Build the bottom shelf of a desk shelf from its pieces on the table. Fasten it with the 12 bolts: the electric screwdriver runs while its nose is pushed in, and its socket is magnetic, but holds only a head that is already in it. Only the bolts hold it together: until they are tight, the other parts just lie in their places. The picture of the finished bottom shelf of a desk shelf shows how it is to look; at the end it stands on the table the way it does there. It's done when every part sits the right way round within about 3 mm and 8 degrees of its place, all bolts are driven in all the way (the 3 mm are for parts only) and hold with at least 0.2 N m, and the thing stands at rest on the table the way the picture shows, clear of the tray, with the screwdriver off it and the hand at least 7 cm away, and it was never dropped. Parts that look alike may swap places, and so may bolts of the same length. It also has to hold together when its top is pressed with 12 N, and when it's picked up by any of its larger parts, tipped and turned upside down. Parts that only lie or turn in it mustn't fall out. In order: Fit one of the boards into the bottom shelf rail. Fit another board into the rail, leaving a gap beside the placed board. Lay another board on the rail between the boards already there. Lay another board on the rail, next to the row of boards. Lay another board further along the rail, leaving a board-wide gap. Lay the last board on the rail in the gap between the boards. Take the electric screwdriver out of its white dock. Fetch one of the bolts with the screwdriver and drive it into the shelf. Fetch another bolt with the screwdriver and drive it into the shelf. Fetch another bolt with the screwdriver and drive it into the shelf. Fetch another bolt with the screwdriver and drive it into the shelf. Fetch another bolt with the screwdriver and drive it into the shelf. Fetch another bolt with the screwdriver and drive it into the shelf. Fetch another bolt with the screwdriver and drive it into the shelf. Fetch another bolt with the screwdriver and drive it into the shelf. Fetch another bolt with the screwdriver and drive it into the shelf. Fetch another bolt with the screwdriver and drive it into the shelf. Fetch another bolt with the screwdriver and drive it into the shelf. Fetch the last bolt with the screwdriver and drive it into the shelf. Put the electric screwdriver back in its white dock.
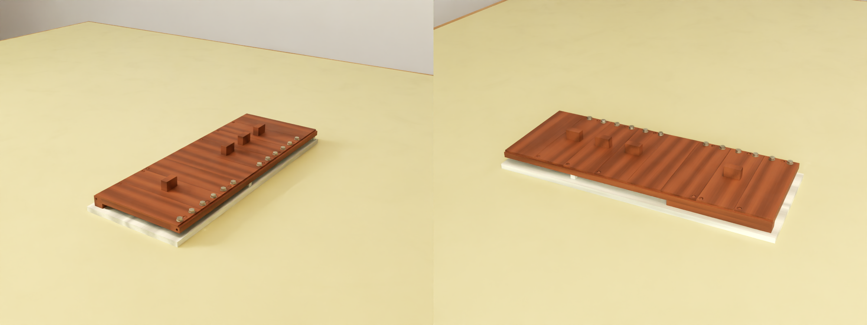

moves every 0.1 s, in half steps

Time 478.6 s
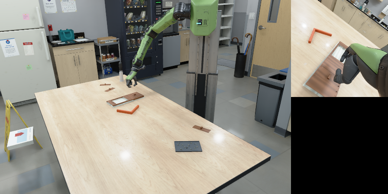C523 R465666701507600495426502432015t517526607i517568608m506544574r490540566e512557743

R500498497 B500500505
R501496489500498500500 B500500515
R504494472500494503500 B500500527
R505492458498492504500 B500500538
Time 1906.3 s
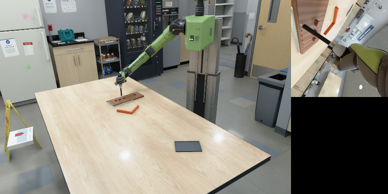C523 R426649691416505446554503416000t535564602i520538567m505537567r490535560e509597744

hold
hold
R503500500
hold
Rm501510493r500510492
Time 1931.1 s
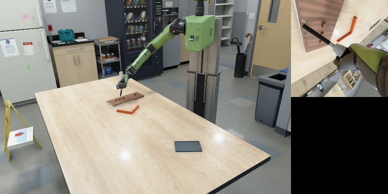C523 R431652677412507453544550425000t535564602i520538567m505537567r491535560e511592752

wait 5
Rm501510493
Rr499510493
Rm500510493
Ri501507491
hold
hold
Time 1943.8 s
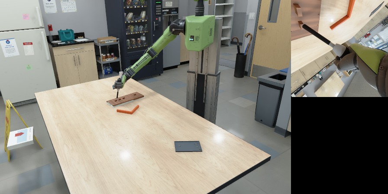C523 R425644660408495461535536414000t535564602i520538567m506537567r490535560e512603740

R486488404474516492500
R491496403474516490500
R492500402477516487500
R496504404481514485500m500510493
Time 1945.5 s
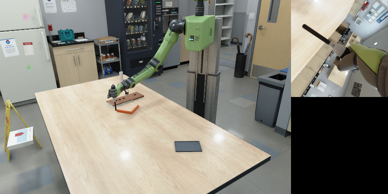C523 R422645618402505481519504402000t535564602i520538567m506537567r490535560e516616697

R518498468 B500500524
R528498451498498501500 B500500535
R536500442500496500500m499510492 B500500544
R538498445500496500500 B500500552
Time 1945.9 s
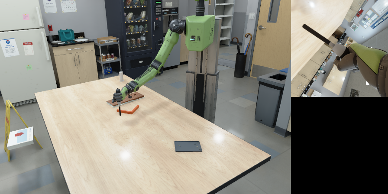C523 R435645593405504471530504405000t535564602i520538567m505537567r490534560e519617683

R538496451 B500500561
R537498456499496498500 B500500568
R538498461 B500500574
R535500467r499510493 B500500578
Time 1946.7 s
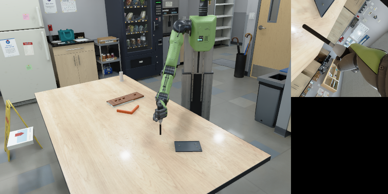C523 R508645522428503431569503428000t535564602i520538567m505537567r490535560e540617641

R506498501 B500500580
R495498506 B500500576
R483498511 B500500569
R471498512 B500500563
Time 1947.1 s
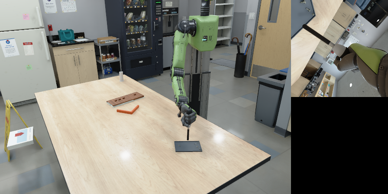C523 R547645505445503417583503445000t535564602i520538567m505537567r490535560e553617628

R463498514502502499500 B500500555
R457498513502502499500 B500500546
R450498514502502499500m500510493 B500500536
R441498513502502499500 B500500526
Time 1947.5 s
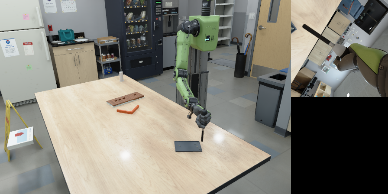C523 R564645500455504411589503456000t535564602i520538567m505537567r490535560e556618623

R439500512502502499500 B500500516
R436498512502502499500
R440498511503502500500
R452498510503502500500
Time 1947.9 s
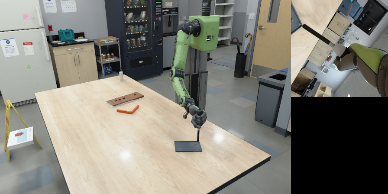C523 R557645501456505410590504456000t535564602i520538567m505537567r490535560e550617624

R471498505
R487498503
hold
hold
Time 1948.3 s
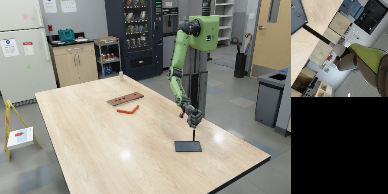C523 R552645502455505411589504455000t535564602i520538567m505537567r490535560e547616625

hold
R501498502502500499500
Rm501510492
R501498502
hold
Rm500510493
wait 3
R502502499500500500500m499510493
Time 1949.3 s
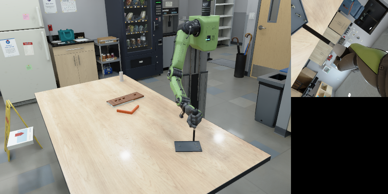C523 R552645502455505411589504455000t535564602i520538567m506537567r490535560e547616625

R502508496497500500500
R502520499499500498500
R501532504502500499500
R502528506503500500500
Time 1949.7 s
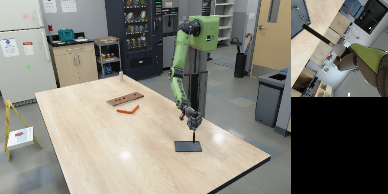C523 R552649502455504411589503455000t535564602i520538567m505537567r490535560e549616623

R501512504503500500500
Ri501507491
hold
hold
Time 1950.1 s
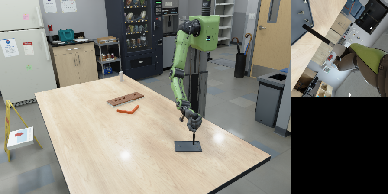C523 R552651502455505411589504455000t535564602i520538567m505537567r490535560e550616622

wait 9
Rm500510493
Rr500510494
hold
hold
hold
hold
Rr499509493
hold
hold
hold
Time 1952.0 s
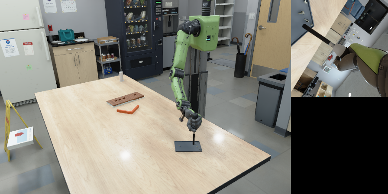C523 R552651502455505411589504455000t535564602i520538567m505537567r491535561e550616622

hold
Ri500507491r499509492
hold
hold
Rm500510492
hold
hold
Rr498509492
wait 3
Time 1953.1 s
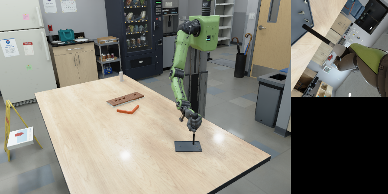C523 R552651502455505411589504455000t535564602i520538567m506537566r490535561e550616622

hold
hold
Rr500509492
Ri501506490
Rm500510493
hold
hold
hold
Ri501507491
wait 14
Rr499510493
hold
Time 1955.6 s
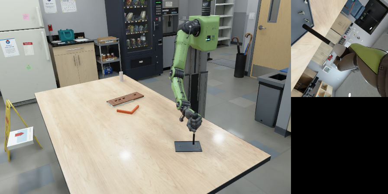C523 R552651502455505411589504455000t535564602i520538567m506537566r491535560e550616622

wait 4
Rm499510494
hold
Rr499509492
Rm500510493
hold
Ri500507491
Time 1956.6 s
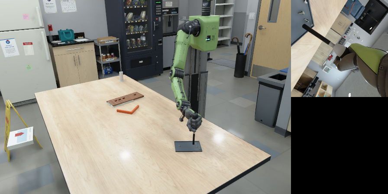C523 R552651502455505411589504455000t535564602i520538567m505537567r490535561e550616622

hold
R503498500
R511502494499500498500
R517504489
R515504491499500498500
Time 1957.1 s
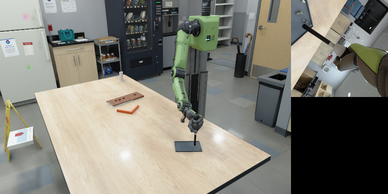C523 R554652500455504411589503455000t535564602i520538567m505537567r490535561e552615620

R508500497i501507491
hold
hold
hold
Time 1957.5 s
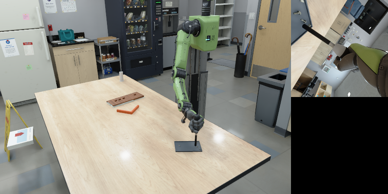C523 R555652500455504411589502455000t535564602i520538567m505537567r490535561e553615620

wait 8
Rr500509492
hold
hold
Rm500510493
hold
hold
hold
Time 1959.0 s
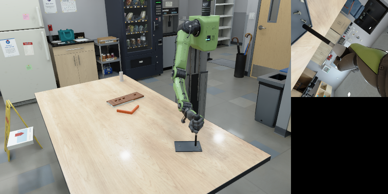C523 R555652500455504411589503455000t535564602i520538567m505537566r491535561e553615620

hold
hold
hold
Rr499509492
hold
hold
hold
hold
hold
hold
hold
hold
Rm500510492
Ri501507491
hold
hold
hold
Rm500510493
hold
hold
hold
hold
hold
Rr498509492
hold
hold
hold
Rr499509492
hold
Rr500509492
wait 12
Rm500510494
hold
hold
Rr499509492
Rm499510493
hold
hold
hold
hold
hold
R508500501m500510493
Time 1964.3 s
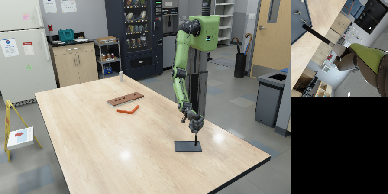C523 R555652500455504411589503455000t535564602i520538567m505537567r490535560e553615620

R520500500
R522502498
R512502499500500500500
R502504503
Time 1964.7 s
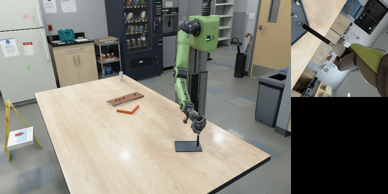C523 R558653499455504411589503455000t535564602i520538567m505537567r490535560e555615619

hold
R500502503
R500502500
R494502502
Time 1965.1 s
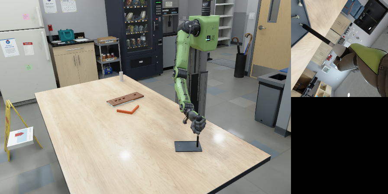C523 R557653500455504411589503455000t535564602i520538567m505537567r490535560e555615618

R488500507
R480500510
R480500510m500510493
R479500509
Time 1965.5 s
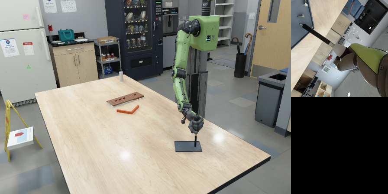C523 R554654501455504411589502455000t535564602i520538567m505537567r490535560e553615620

R479500509
R479500509
R479500509
R478500507
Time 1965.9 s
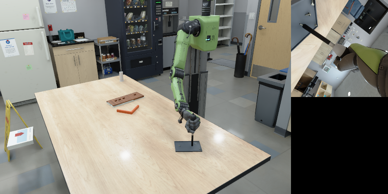C523 R550654503455504411589502455000t535564602i520538567m505537567r490535560e549615622

R479500506501500502500
R481500508
R481500508
R479500509500500500500
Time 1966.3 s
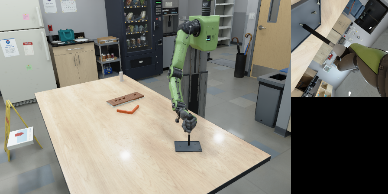C523 R545654504454504411589503455000t535564602i520538567m505537567r490535560e546615623

R478500507
R479500506
R481500508
R479500509
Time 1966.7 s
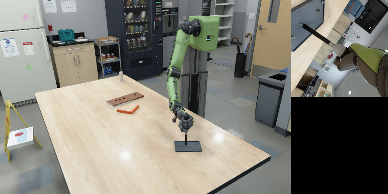C523 R541654505454504411589503454000t535564602i520538567m505537567r490535560e544615624

R479500509
R481500508
R481500508
R479498509i500507492
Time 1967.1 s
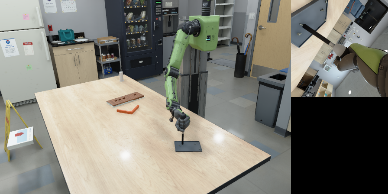C523 R537654507454504411589503455000t535564602i520538567m505537567r490535560e541615626

R478498507
R479498506
R481500508
R481500508
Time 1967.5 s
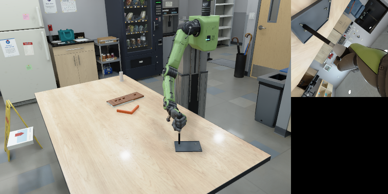C523 R532654509455504411589503455000t535564602i520538567m505537567r490535560e538614627

R479500509i501507491
R485500509
R493500508
R498500507500498500500
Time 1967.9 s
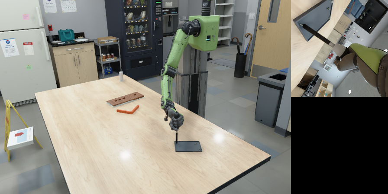C523 R529654510455504411589503455000t535564602i520538567m505537567r490535560e536613628

R498500507
hold
hold
R501498502
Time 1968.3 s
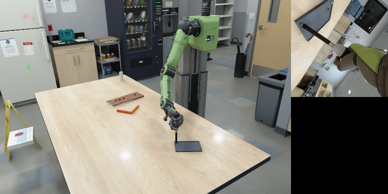C523 R529654511455504411590502456000t535564602i520538567m505537567r490535560e535613628

R501496502
R503494500
R503492500
R503490500
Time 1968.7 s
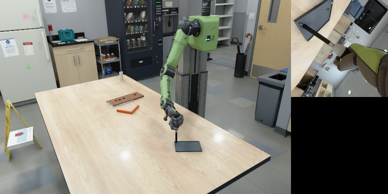C523 R529653511456504410590503456000t535564602i520538567m505537567r490535560e535613629

R501490502
R497492500500500500500
R492496499
R492496499
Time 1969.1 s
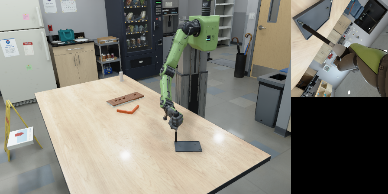C523 R528652511456504410590503456000t535564602i520538567m505537567r490535560e534613629

hold
hold
hold
R503498500502500499500
hold
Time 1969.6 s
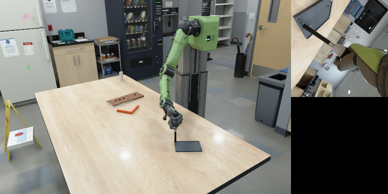C523 R528652511455504411589503455000t535564602i520538567m505537567r490535560e534613629

R500498500
hold
hold
R501498502
hold
Ri501506491m501510493
hold
hold
Rm500510493
hold
hold
Rm499510493
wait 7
Rr500510493
hold
hold
hold
hold
Ri500506490r499509492
hold
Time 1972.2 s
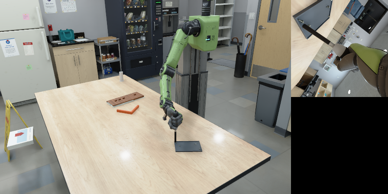C523 R527652511455504411589503455000t535564602i520538567m505537567r491535561e534613629

hold
hold
hold
hold
hold
hold
hold
hold
Ri501507491
hold
Rm500510493
hold
Rr499509492
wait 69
R501492502
R501484502
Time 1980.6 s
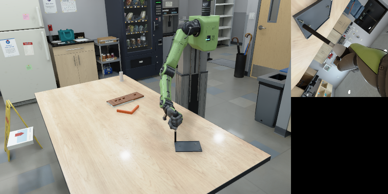C523 R527652511455504411589503455000t535564602i520538567m505537567r490535561e534613629

R493486501505502494500
R484492502511504489500
R472498504516510482500
R468500505520512477500
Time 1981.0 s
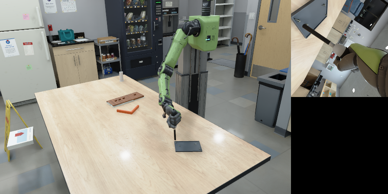C523 R524650511453513413588499452000t535564602i520538567m505537567r490535561e530612630

R466502509522516476500
R466502511522518476500
R465506514522520476500
R465506517520520477500
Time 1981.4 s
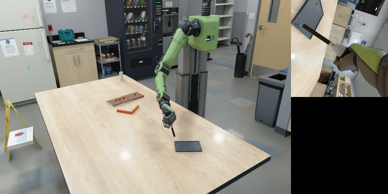C523 R516652513446534423580492441000t535564602i520538567m505537567r490535560e525609632

R468508520518522478500
R469508522517524476500
R471510525517524476500
R471508528517526479500
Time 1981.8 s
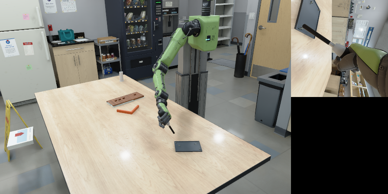C523 R509655517442552438567488427000t535564602i520538567m505537567r490535560e521607633

R471510531515526481500
R471512531515528481500
R472510532514528482500
R473510534512530483500
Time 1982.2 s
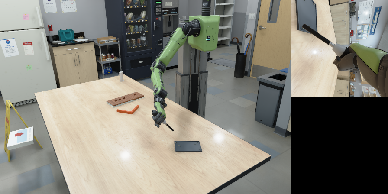C523 R503658523439564454552488415000t535564602i520538567m505537567r490535560e518605635

R473512536512530483500
R473512536512532486500
R472512539512532486500
R474512541509532485500
